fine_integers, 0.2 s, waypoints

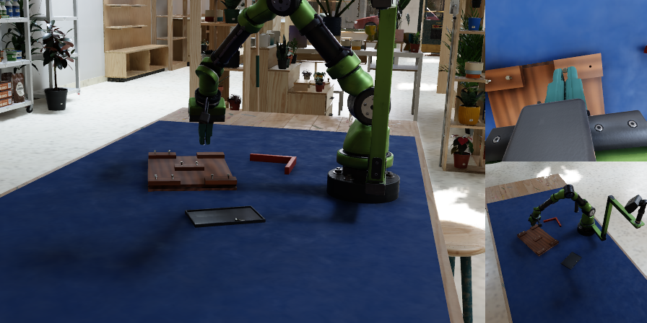R 443 -182 70, 16 -41 -90, -93 -37 0, 6. Camera -34 1545 434, 20 -95 -23, -98 -21 2
44282,-18171,7048,23460,-15918,5452,611

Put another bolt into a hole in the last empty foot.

44247,-17990,5960,23614,-15837,5309,0
